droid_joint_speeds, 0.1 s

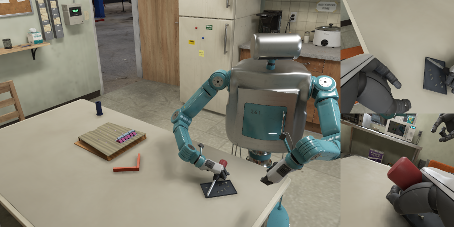R joints 17 42 -27 100 98 -63 -47, 364 -146 10, -29 43 -85, 44 85 28, 0, tips 35 65 102, 20 39 66, 6 39 66. L joints 65 13 -37 75 70 -99 34, 510 35 178, -66 -34 -68, -74 44 50, 14, tips 15 -26 124, 15 -68 125, 7 -44 74. Torso joints 268. Base. Camera 1510 2 899, -85 -31 -43, -33 94 -3

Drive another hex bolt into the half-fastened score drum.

[0.00, 0.01, 0.01, 0.01, 0.01, -0.01, 0.01, 1.00, 0.000, 0.000, 0.000, 0.000, 0.000, 0.000, 0.000, 0.000, 0.000, 0.00, 0.00, 0.00, 0.00, 0.00, 0.00, 0.00, 0.85, 0.000, 0.000, 0.000, 0.000, 0.000, 0.000, 0.000, 0.000, 0.000, 0.000, 0.000, 0.000, 0.00]
